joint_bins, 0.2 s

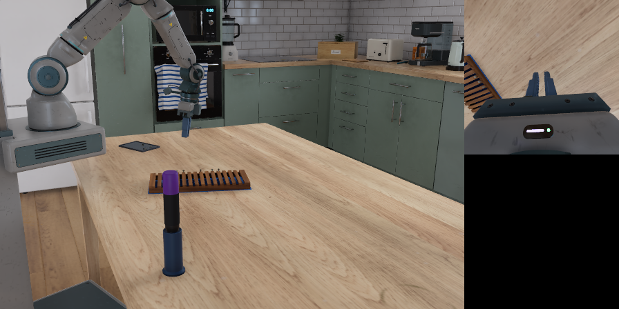R joints 24 42 13 109 -10 38 49, 507 -102 106, -11 8 -99, 82 57 -5, 11. Torso joints 556. Base. Camera -593 -1488 513, 67 69 -27, 72 -69 0

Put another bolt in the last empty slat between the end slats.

126 141 146 110 125 156 100 25 128 128 128 128
